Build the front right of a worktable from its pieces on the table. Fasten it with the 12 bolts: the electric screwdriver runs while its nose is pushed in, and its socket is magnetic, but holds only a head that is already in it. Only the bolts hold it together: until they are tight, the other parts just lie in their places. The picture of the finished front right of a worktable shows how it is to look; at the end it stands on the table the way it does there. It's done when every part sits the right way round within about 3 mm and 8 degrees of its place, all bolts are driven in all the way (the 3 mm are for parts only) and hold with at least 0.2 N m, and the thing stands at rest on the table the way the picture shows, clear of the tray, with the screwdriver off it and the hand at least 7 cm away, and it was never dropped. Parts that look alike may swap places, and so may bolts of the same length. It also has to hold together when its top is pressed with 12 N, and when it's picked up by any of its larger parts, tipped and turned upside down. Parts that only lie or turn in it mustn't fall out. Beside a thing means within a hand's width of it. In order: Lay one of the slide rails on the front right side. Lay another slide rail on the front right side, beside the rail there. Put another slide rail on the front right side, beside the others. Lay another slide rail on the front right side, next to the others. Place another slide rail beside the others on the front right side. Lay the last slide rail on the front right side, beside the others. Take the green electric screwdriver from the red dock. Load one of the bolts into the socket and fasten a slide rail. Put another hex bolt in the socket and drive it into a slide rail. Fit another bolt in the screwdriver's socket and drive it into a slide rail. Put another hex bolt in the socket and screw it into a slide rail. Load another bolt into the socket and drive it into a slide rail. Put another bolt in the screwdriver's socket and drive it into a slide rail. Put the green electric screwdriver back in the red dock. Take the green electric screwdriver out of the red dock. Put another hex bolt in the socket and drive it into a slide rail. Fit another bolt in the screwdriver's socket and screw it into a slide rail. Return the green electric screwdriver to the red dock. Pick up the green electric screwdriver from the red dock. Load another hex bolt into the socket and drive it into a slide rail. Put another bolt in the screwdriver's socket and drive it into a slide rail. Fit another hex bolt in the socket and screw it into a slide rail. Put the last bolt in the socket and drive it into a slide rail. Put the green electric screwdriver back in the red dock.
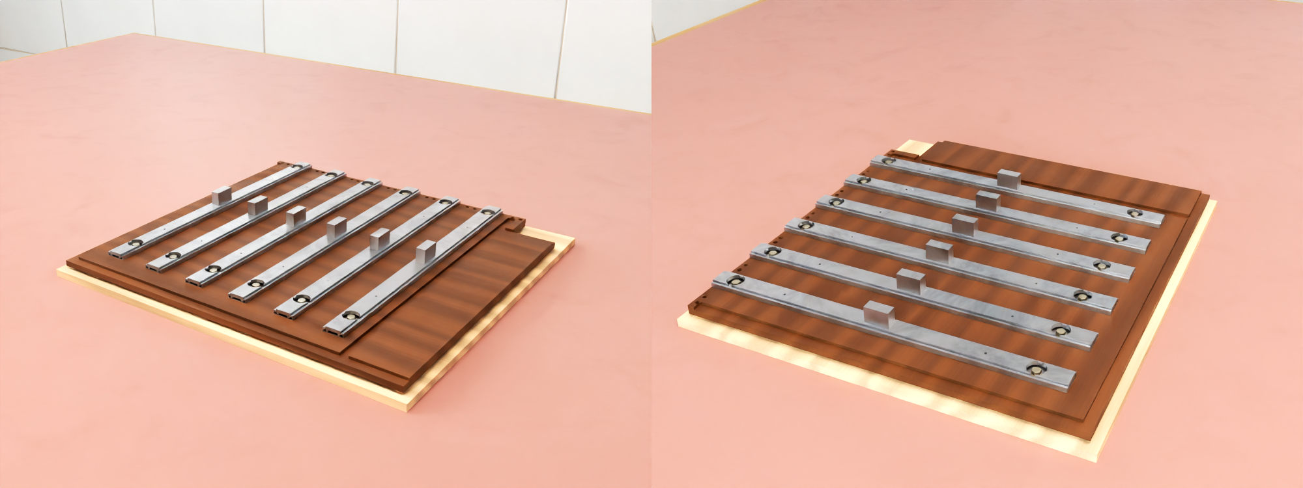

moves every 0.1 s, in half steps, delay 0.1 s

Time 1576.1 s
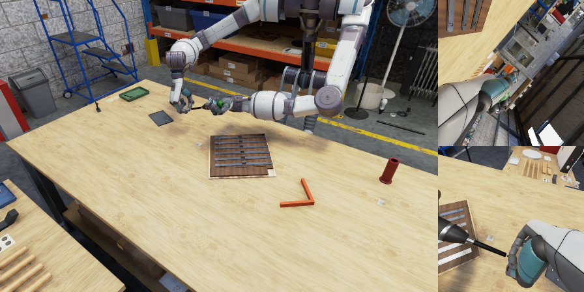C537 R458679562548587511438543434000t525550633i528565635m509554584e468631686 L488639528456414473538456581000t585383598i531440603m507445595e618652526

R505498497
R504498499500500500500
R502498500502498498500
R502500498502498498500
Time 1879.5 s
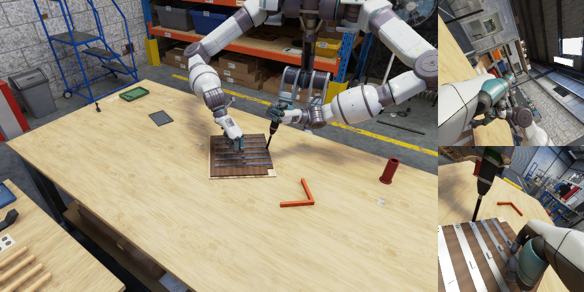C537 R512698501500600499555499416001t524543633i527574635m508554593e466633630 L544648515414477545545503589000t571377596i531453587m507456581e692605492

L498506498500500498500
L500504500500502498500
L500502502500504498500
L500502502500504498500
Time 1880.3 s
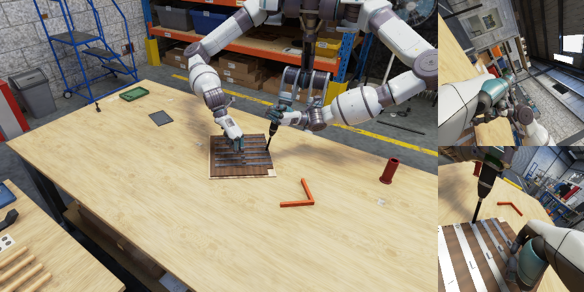C537 R512698501500600499555499416001t524543633i527574635m508554593e466633630 L544650515415478548549503587000t571377596i531453587m507456581e691604492

L502502502500504498500
L502500502500504498500
L500500502500506498500
L500500502498506500500
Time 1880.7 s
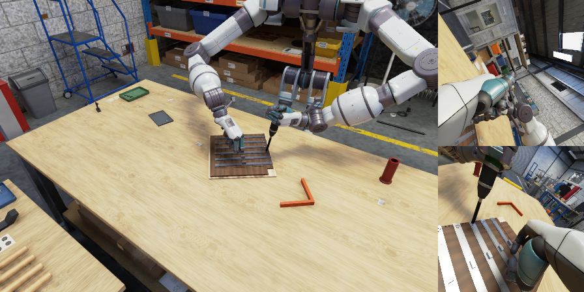C537 R512698501500600499555499416001t524543633i527574635m508554593e466633630 L544651516417478551552502585000t571377596i531453587m507456581e691603491

L500502502498504500500
L500502500500504498500
L502502500500504498500
L500502500
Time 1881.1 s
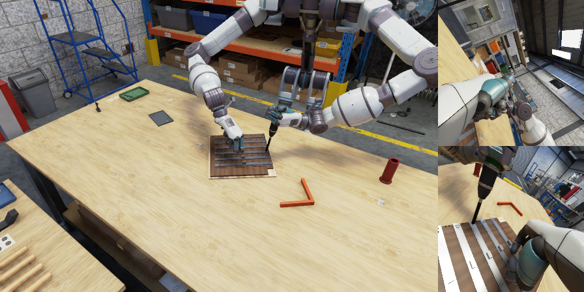C537 R512698501500600499555499416001t524543633i527574635m508554593e466633630 L545651516419478554555502583000t571377596i531453587m507456581e690602491

hold
Li500500496
L500502500
Lm500498496
hold
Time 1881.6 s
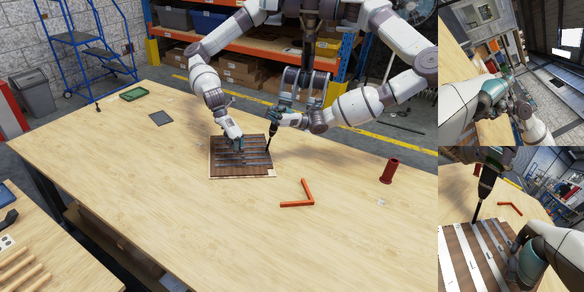C537 R512698501500600499555499416001t524543633i527574635m508554593e466633630 L545651516419479555556502583000t571377596i531453586m507456581e690601491

hold
hold
L500498500
L500494500
L500490500
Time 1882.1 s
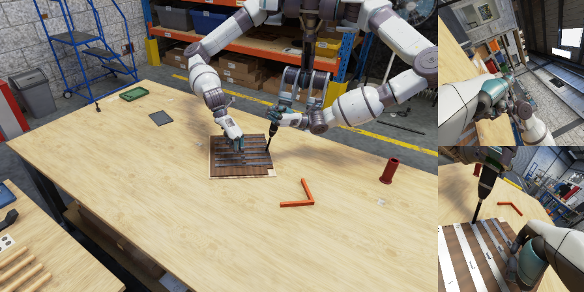C537 R512698501500600499555499416001t524543633i527574635m508554593e466633630 L545651516419479555556502583000t571377596i531453586m507456580e690601491

L498482500m501498496
L500484500
L500488500
Lm500498496
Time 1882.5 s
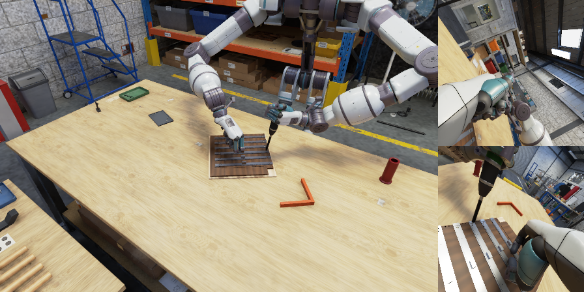C537 R512698501500600499555499416001t524543633i527574635m508554593e466633630 L544649516419478555556502583000t571377596i531453586m507457580e691600491

hold
Lm500498496
Li500499496
L500498502
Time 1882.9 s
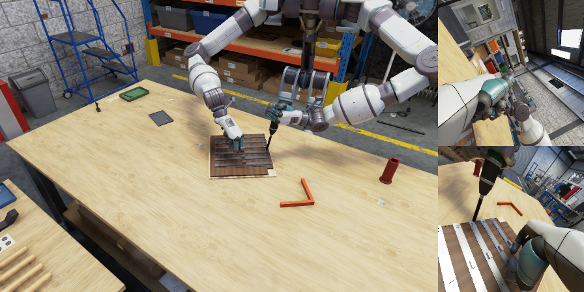C537 R512698501500600499555499416001t524543633i527574635m508554593e466633630 L544648516419478555556502583000t571377596i531454586m507457579e691600491

hold
hold
Lm500498496
hold
hold
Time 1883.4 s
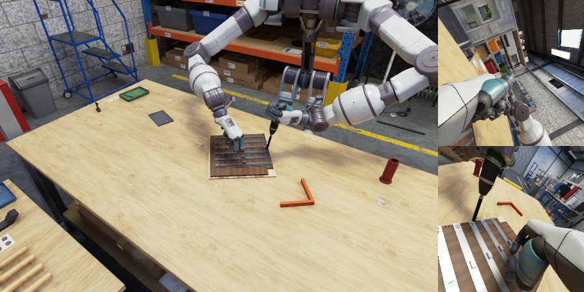C537 R512698501500600499555499416001t524543633i527574635m508554593e466633630 L545648516419478555556502583000t571377596i531454586m507457579e691600491

Li500499496
hold
hold
hold
hold
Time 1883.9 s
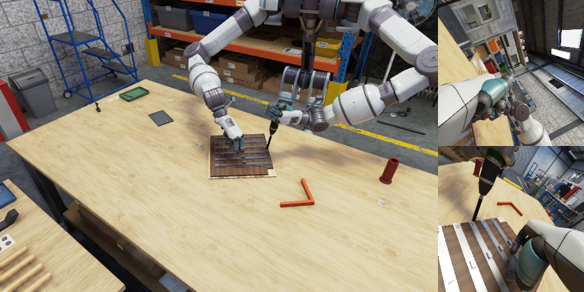C537 R512698501500600499555499416001t524543633i527574635m508554593e466633630 L545648516419478555556502583000t571377596i531454585m507457579e691600491

hold
hold
hold
hold
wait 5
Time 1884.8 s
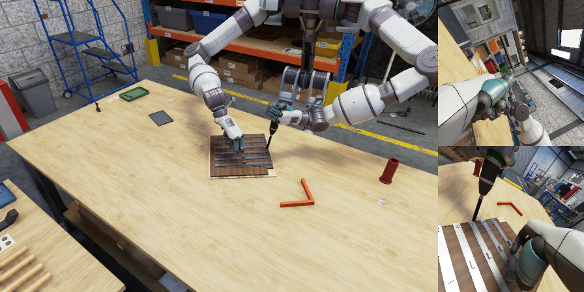C537 R512698501500600499555499416001t524543633i527574635m508554593e466633630 L545648516419478555556502583000t571377596i531454585m507457579e691600491

hold
hold
hold
hold
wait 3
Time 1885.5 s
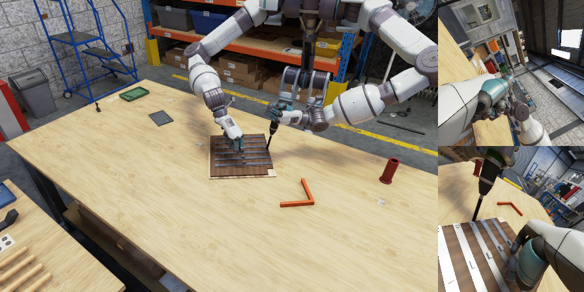C537 R512698501500600499555499416001t524543633i527574635m508554593e466633630 L545648516419478555556502583000t571377596i531454585m507457579e691600491

hold
hold
hold
hold
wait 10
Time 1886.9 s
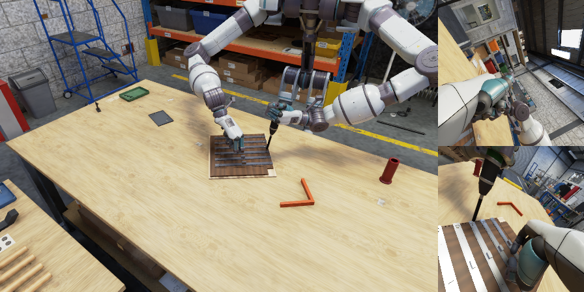C537 R512698501500600499555499416001t524543633i527574635m508554593e466633630 L545648516419478555556502583000t571377596i531454585m507457579e691600491

hold
hold
hold
hold
hold
